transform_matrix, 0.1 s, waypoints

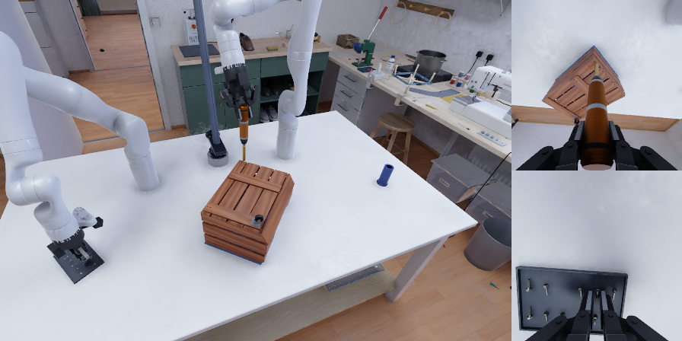R 387 -540 28, 0 0 -100, 82 58 0, 9. L 242 49 378, 47 7 -88, -14 99 0, 31. Camera 1016 -216 807, -71 29 -64, 36 93 3
right matrix: -0.576 0.818 0.004 0.387 0.818 0.576 0.002 -0.540 -0.001 0.004 -1.000 0.028; gripper: 0.009
left matrix: -0.872 -0.139 0.469 0.242 -0.121 0.990 0.068 0.049 -0.474 0.003 -0.881 0.378; gripper: 0.031

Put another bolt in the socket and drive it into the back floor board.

right matrix: -0.574 0.819 0.001 0.386 0.819 0.574 0.006 -0.540 0.004 0.005 -1.000 0.027
left matrix: -0.872 -0.138 0.469 0.242 -0.120 0.990 0.068 0.050 -0.474 0.003 -0.880 0.376; gripper: 0.001
